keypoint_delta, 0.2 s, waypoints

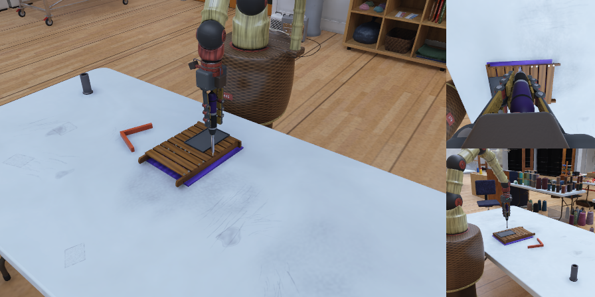R -35 644 1080, 0 100 -3, -66 -2 -75, 29. Base. Camera 828, 0 58 82, 100 0 0

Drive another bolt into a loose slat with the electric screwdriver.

R501501501481499479519501523
